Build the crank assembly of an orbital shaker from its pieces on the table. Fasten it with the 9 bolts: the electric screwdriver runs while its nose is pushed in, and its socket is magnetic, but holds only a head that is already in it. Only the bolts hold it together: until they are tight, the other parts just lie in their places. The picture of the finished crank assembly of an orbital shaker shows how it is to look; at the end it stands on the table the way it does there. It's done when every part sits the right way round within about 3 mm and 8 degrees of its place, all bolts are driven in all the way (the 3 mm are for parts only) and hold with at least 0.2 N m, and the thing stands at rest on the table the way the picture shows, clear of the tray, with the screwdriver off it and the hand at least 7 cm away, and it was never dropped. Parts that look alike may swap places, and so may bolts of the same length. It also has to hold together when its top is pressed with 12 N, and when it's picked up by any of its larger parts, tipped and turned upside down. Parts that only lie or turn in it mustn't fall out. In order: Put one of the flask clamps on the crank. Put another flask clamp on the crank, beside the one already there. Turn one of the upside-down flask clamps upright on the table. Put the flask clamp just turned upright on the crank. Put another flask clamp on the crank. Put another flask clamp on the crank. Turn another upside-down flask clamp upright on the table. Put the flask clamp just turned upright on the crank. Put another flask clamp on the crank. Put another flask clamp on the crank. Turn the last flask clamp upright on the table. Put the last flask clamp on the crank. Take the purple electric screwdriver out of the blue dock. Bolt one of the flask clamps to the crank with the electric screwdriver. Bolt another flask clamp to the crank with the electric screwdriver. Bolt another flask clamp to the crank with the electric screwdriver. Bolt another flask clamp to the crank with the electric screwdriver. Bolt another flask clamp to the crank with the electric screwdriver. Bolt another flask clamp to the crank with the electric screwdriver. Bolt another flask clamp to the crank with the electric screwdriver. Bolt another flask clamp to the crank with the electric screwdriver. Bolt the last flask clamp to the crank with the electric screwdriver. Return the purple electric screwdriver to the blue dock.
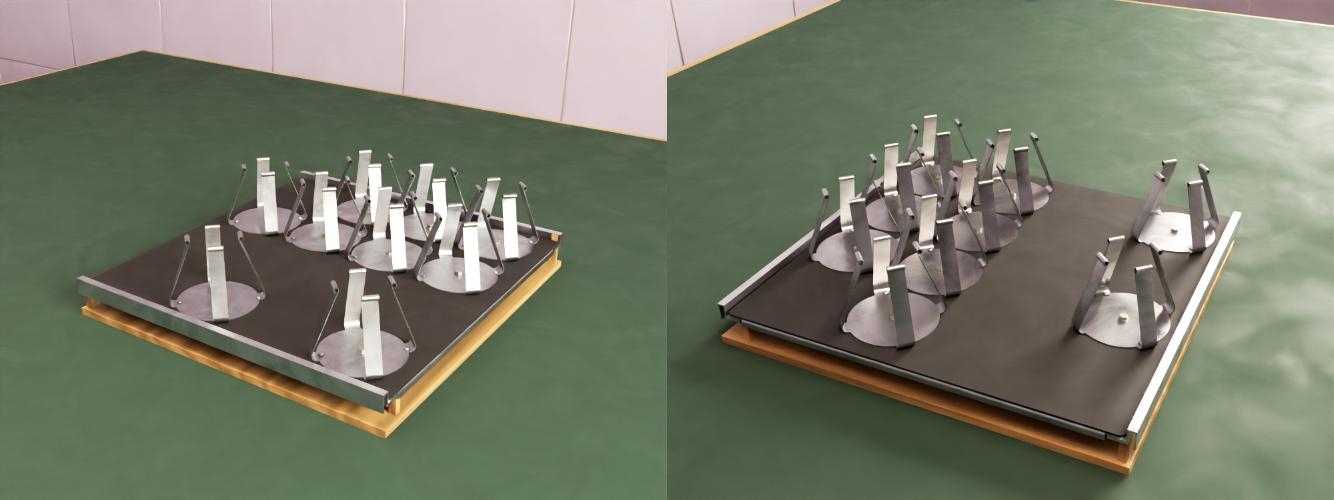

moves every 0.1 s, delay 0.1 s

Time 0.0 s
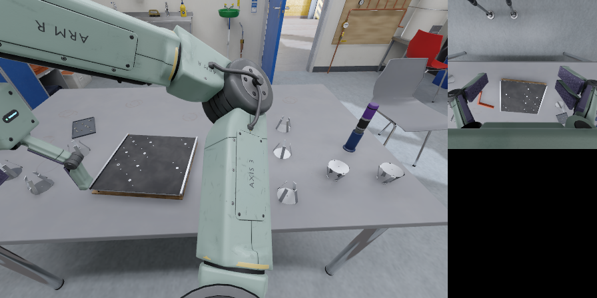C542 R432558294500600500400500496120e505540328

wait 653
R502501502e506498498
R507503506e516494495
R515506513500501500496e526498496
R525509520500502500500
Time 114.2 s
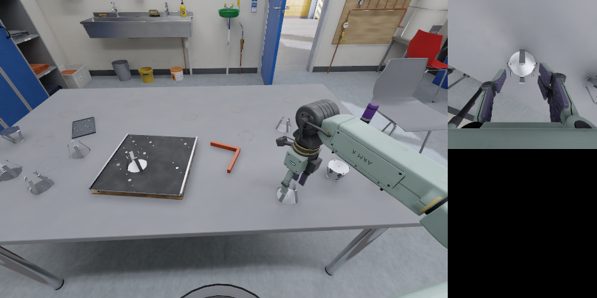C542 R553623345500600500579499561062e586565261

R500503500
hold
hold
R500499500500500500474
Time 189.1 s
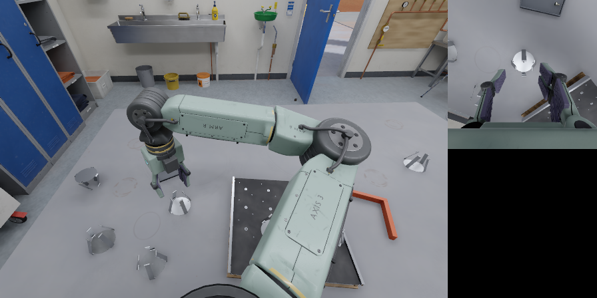C542 R463614337501600500578499562064e551563318

R500506500500500500503
hold
R500500500500500500497
hold
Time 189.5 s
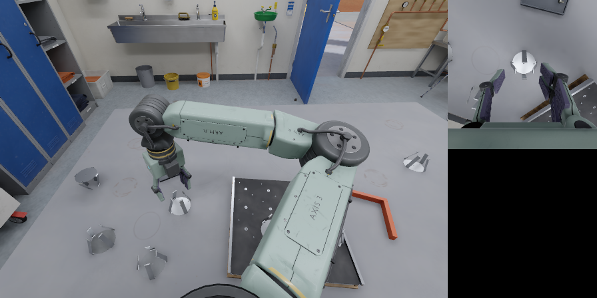C542 R463616337501600500578499563067e551564319

hold
hold
hold
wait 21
R502503500
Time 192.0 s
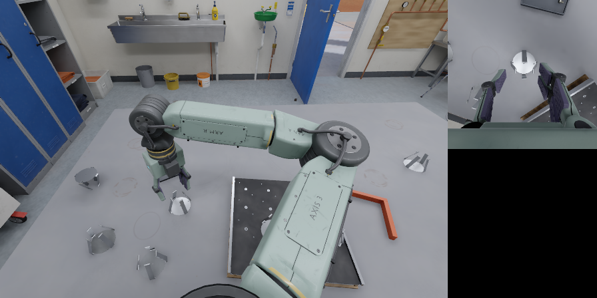C542 R463616337500600500578499563062e551564319

R505507499
R505512499
R503516500
R501515500
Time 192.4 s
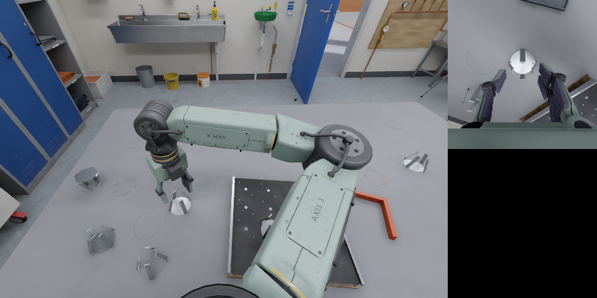C542 R465620336500600500578499563062e552566318

R500510500
R500505499
R500503500
hold
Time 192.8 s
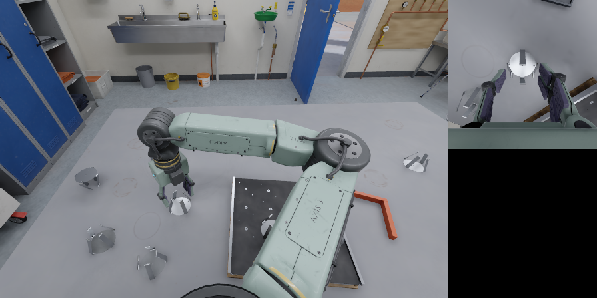C542 R465624336500600500578499563062e553568318

hold
R500500500500500500474
hold
hold
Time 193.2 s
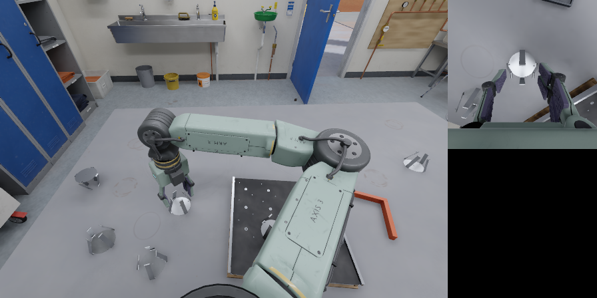C542 R465624336500600500578499563058e553568318

hold
hold
hold
hold
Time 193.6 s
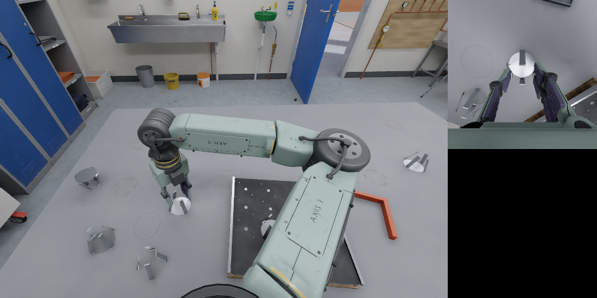C542 R465624336500600500578499563043e553568318

R500500500500500500504
hold
hold
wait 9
R500496499
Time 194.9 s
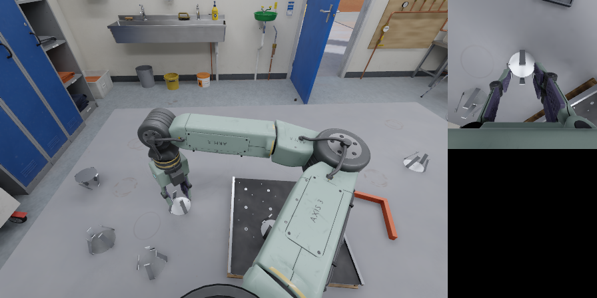C542 R465624336500600500578499563043e553568318

R500490499
R500478500e499493499
R501466500
R503457500499502500500
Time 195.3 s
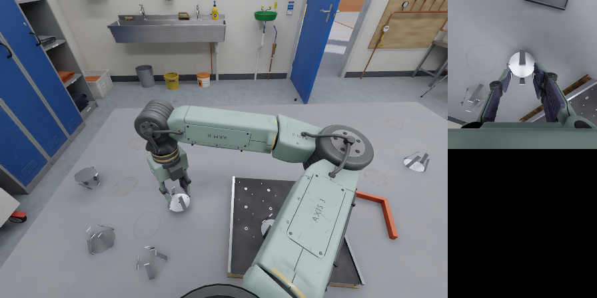C542 R465617336500600501578499563043e553565318

R507452500499505500500
R515463498500510500500
R523477497500515500500
R528488497500518500500
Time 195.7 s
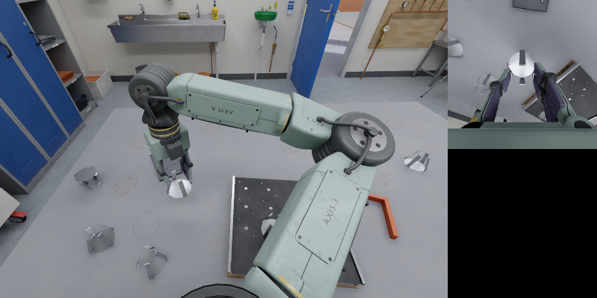C542 R469599336500600501584500554043e554557314

R529495497499518500500
R529499497499519500500
R529500498500519500500e520501479
R528500498500518499500
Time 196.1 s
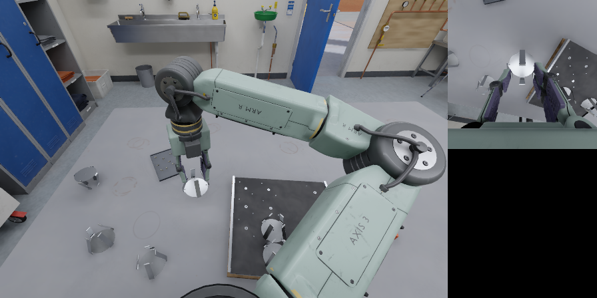C542 R482597334500600500596500529043e564555304

R527500498500517499500
R528501498500518499500
R528500498500518500500
R528500497500518500500
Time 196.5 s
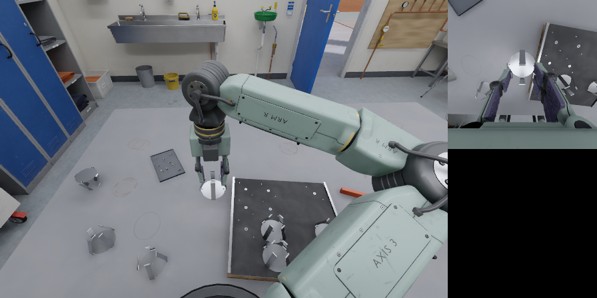C542 R494598333500600500600500503043e572556294

R528499497500518500500
R527499498499518500500
R527500499499518500500
R528500498500518499500
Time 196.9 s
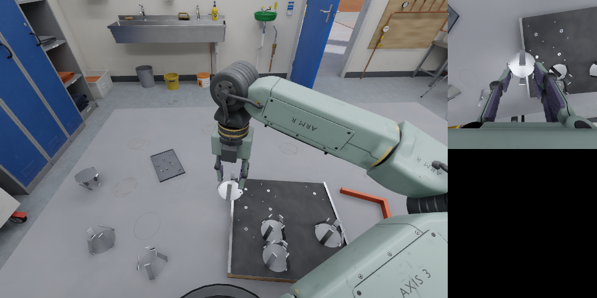C542 R506598332500600500597500476043e578556283

R528500497500518499500
R527500497500518500500
R527500498500518500500e507503477
R528500497500518499500
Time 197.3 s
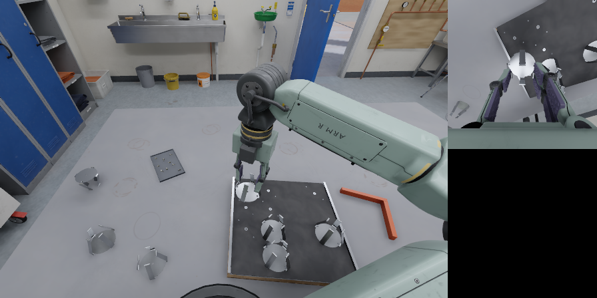C542 R518598331500600500587500451043e582555272

R528500497500518499500
R527500497500517500500
R525500498500516500500
R519502499500512500500
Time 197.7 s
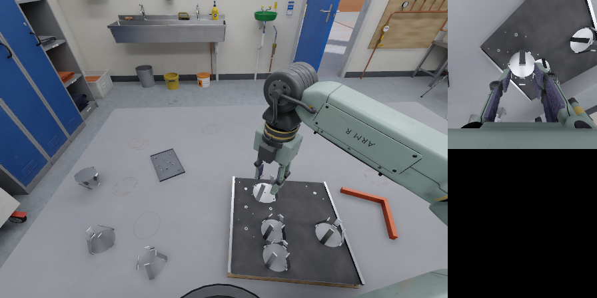C542 R529598330500600500572500430043e584556262

R510504499500507499500
R504504500
hold
hold
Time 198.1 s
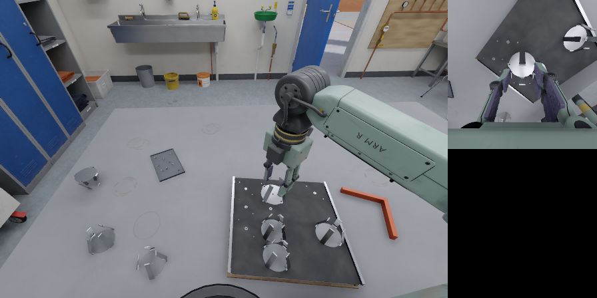C542 R534599329501600500565500424043e585556257

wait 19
R501503499
R503507499499500501500
R503513499
R503520499
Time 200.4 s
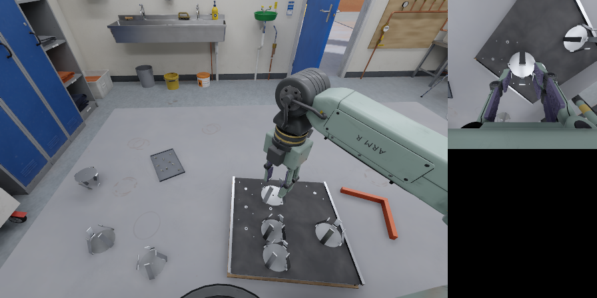C542 R534600329500600500565500424043e585557257

R501523499
R500524500
R499520500
R500514500
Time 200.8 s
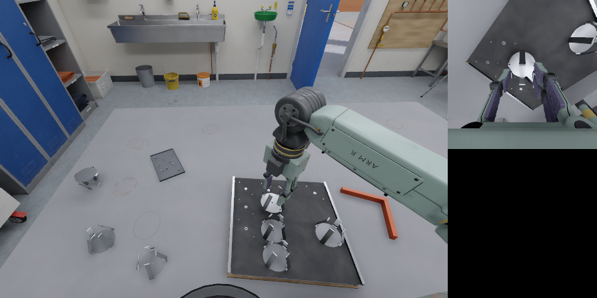C542 R535610329500600499565499424043e586561256

R500507499
hold
R500500500
hold
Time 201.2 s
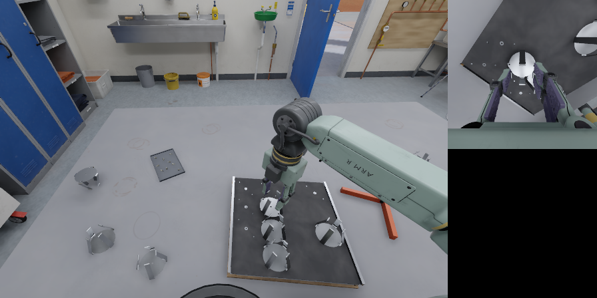C542 R534614329500600499565500424043e587563256

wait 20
R500501500
R501504500500500499500
R501506500
R500505500
R500503500
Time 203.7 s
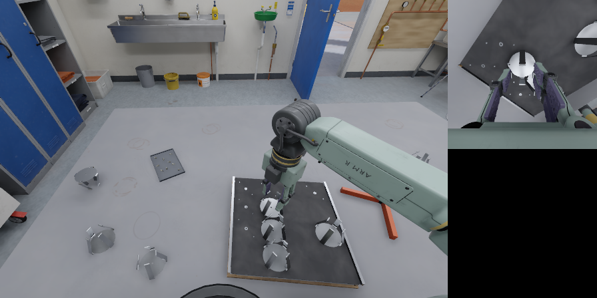C542 R535615329501600499565499424043e587563256

R500502500
R500502500
R500502500
R500502500
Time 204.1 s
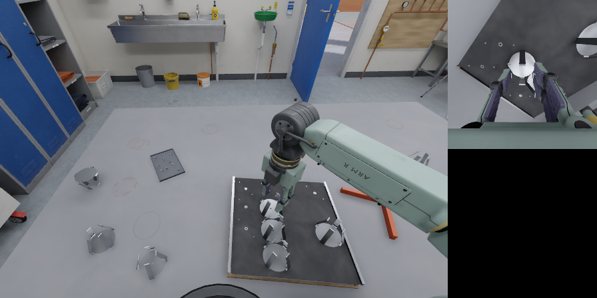C542 R535616329501600499565499424043e587564256

hold
hold
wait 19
R501501500499499500515
R501501500499499500513
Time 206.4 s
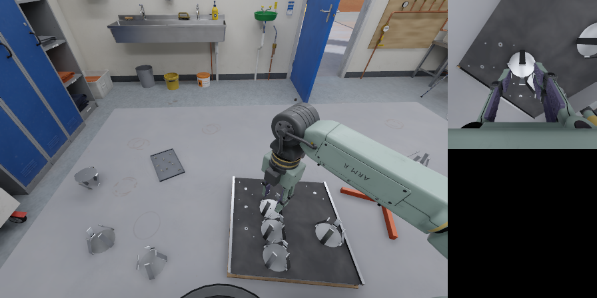C542 R535617329500600499565499424043e587564256

hold
hold
hold
hold
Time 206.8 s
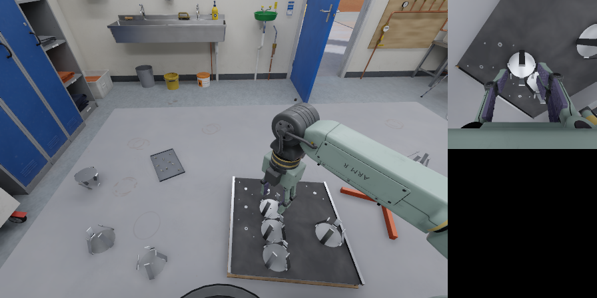C542 R535617329500600499565499424056e587564256

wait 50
R500496500
R500490500
R496481499e499493503
R490470498500499500500
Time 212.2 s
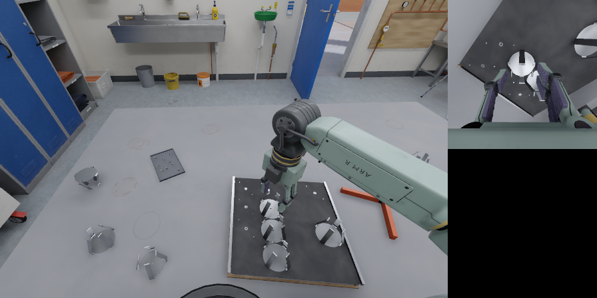C542 R535614329501600499565499424056e587563256

R477473496500497500500
R461486493500496500500
R451497492500495500500
R448501491500494500505
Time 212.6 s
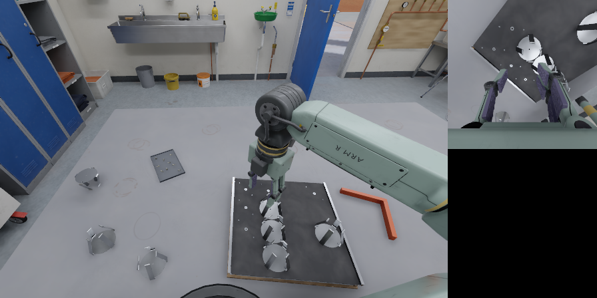C542 R523606327501600499569499427056e585558261

R448502491500494501500
R448503491500494501500e484491538
R448503491500494501497
R449501490500494501500
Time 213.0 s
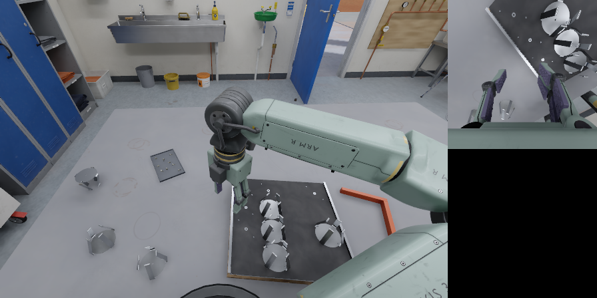C542 R500606323501600500575499434061e579552277

R450500490500494501500
R448500490500494501500e469499549
R448500492500495501500e465507552
R448501493500494501500
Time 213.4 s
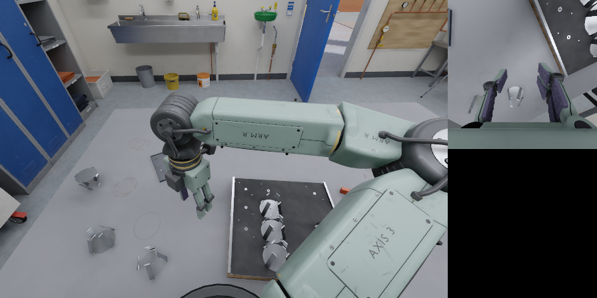C542 R478607319501600500580499441058e567548295

R449501492500494500500e456495540
R448499491500494501505e452506542
R447500491500494501500e450507539
R447503491500494501503
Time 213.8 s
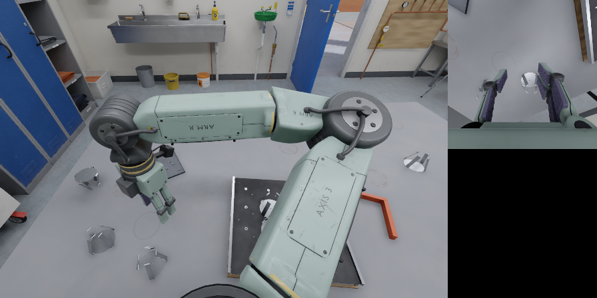C542 R456606316501600500585499448060e548548315

R448503491500495501500e446498526
R449501492500495501500e446511526
R449501492500494501500e445512521
R448501490500494501500
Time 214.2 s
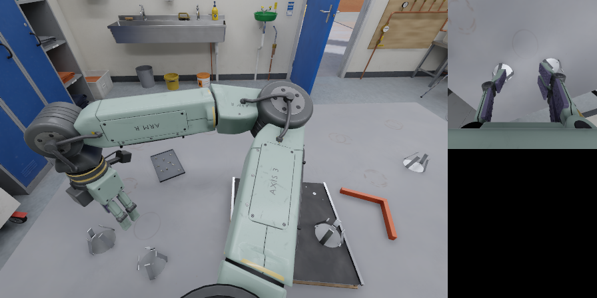C542 R433608312501600499589499455061e525549328

R454507490501495501500
R466518492501496501500
R480522496
R492518499500499501500e492511504
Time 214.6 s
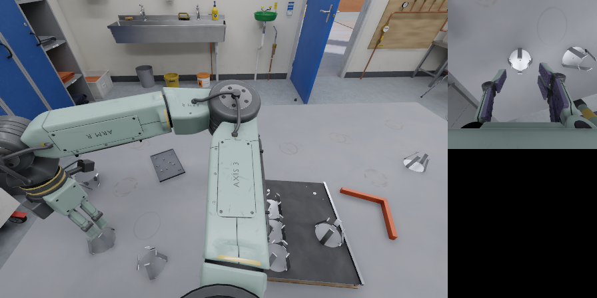C542 R416612308501600500592499461061e504550332

R499511501
hold
hold
hold
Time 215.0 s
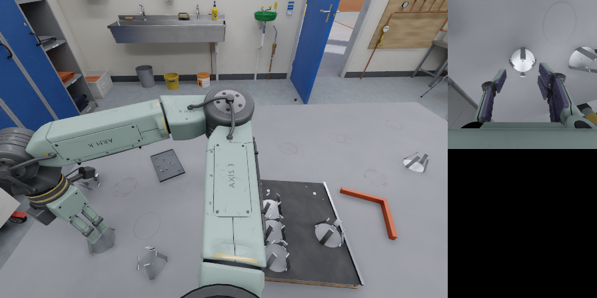C542 R415617308500600500592500462061e501554333

R500500500
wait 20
R500503500
R501508500
R501513500
R501515501500501500500
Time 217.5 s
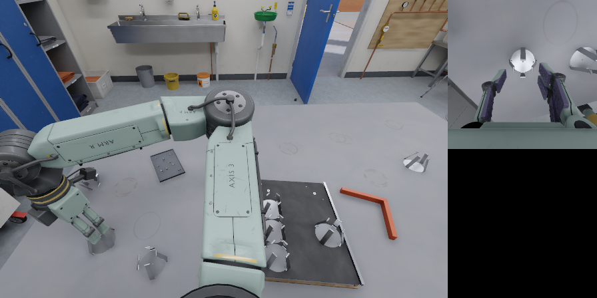C542 R415618308500600500592500462061e502554334

R501512501
R501507500
R500504500
R500503500
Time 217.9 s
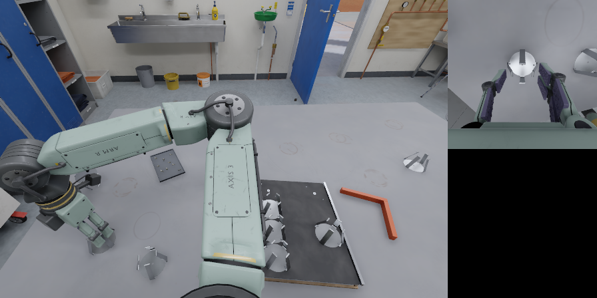C542 R415623308500600500592500461061e502556334

hold
hold
R500500500500500500475
hold
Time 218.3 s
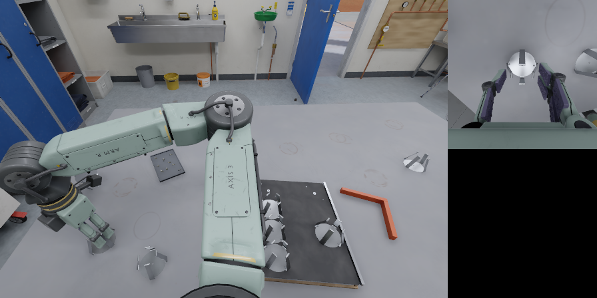C542 R415624309500600500592500461061e502557334

hold
hold
hold
hold
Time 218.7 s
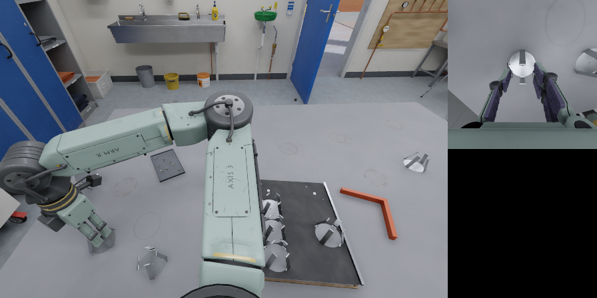C542 R415624309500600500592500461043e502557334

hold
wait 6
R500499500
R500494500
R499487500
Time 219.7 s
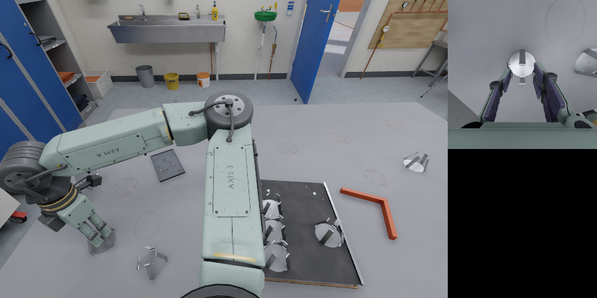C542 R415624308500600500592500461043e502557334

R500474499
R501462499
R507454501
R514453503500501500500e515483493
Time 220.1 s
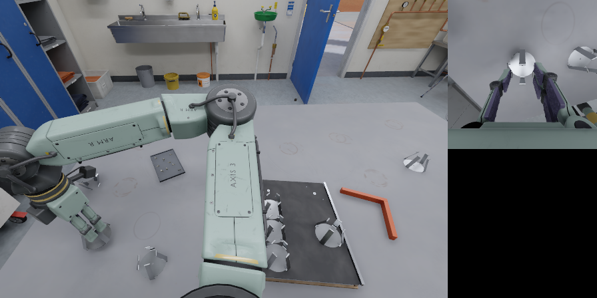C542 R415613308500600500592500461043e503552333

R527466506500504500500
R541479509500506499500
R549492511500507499500
R552498512499507499500e554508488
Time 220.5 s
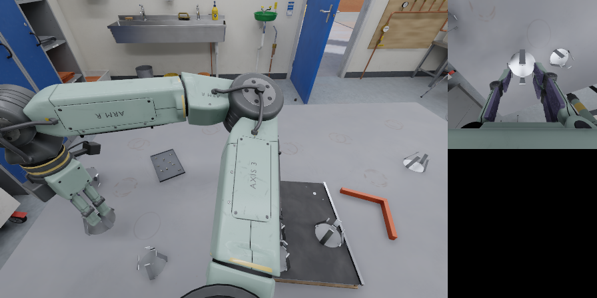C542 R426598311500600501590501457043e515546329

R552501512499507499500
R552501512500507499500
R552499511500507499500e552512478
R552499511500507500500
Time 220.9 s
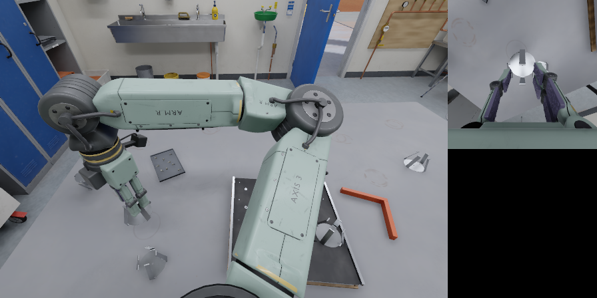C542 R449597315500600500585500447043e538549322

R554500512500507499500
R555501513500507499500e548501459
R554501513499507499500
R553501512499507499500e539505457
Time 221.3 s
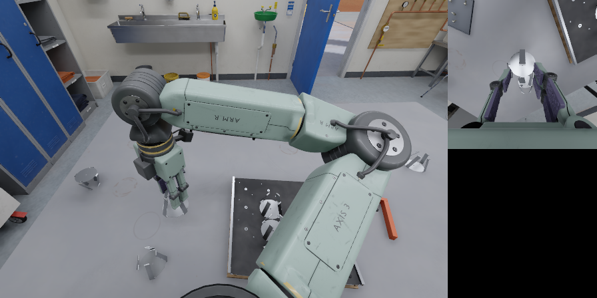C542 R471597320500600501579501439043e559554308

R553500512500507499500e535498451
R554499511500507499500
R553500512500507499500e525498454
R552503514500507500500e520494455
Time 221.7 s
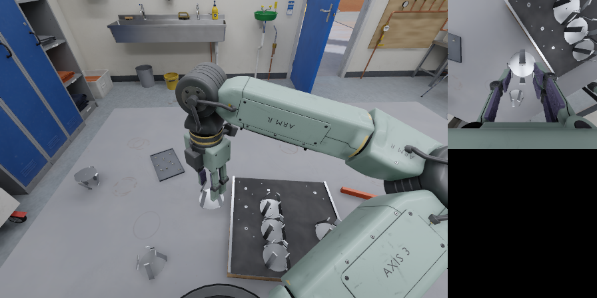C542 R494596325500600500572500431043e574554288

R546509512501507500500
R538517508501505499500
R524527506500503499500
R510532503
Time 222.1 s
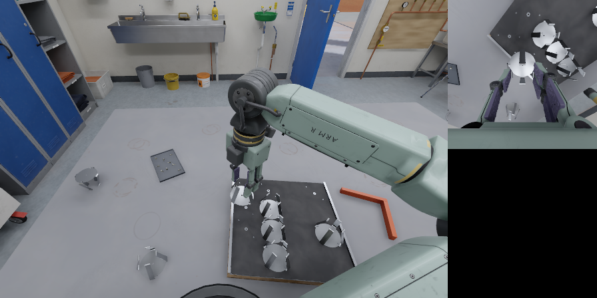C542 R514601330500600500566500425043e582557272

R501527501
R499518500
R499510500
R500506499
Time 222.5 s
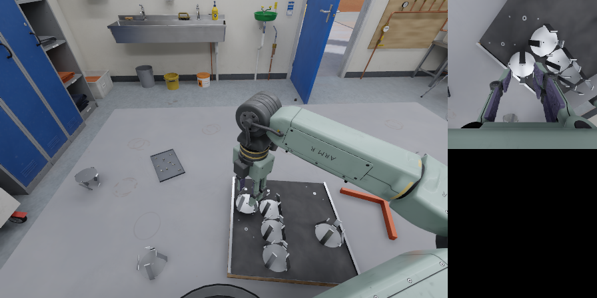C542 R516612331500600500565499424043e584562271

R500503499
hold
hold
hold
hold
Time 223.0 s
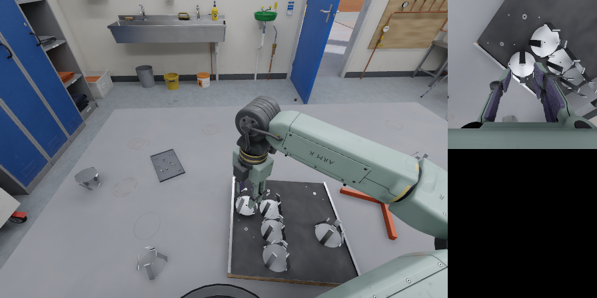C542 R516614330500600500565500424043e584563271

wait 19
R500502500
R500505501500501501500
R500506501
R500505500
R499503499
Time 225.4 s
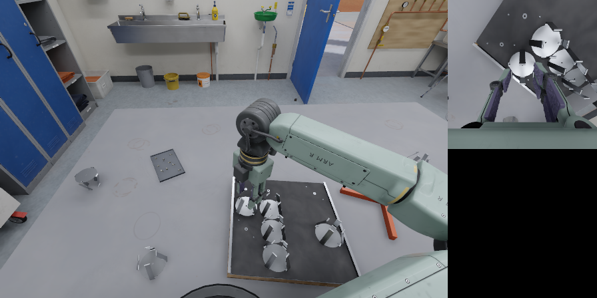C542 R516616331499600500564500423043e584564271

R499502500
R500502500
R500503500
hold
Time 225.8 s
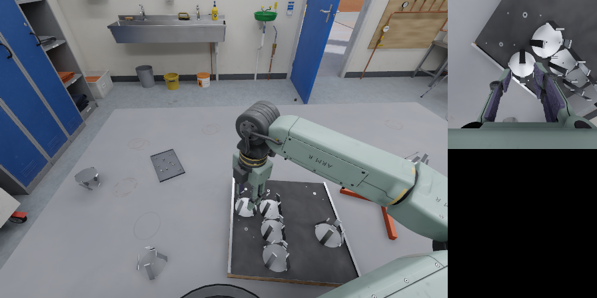C542 R516617330500600500564500423043e584564271

R500502500
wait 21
R500502500500500500514
hold
R500501500
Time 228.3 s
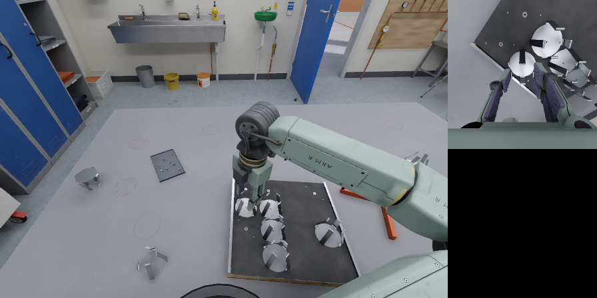C542 R516617330500600500564500423043e584564271

hold
hold
hold
hold
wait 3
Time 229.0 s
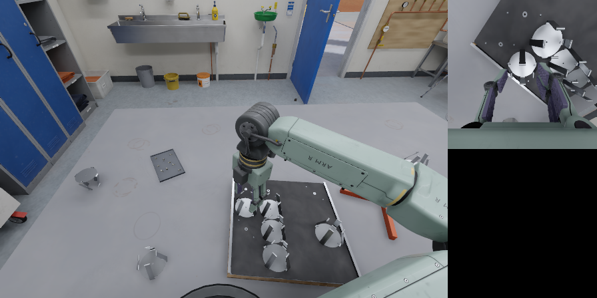C542 R516617330500600500564500423057e584564271

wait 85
R500495501
R499488501
R493478500501499500500
R484472500503497498504
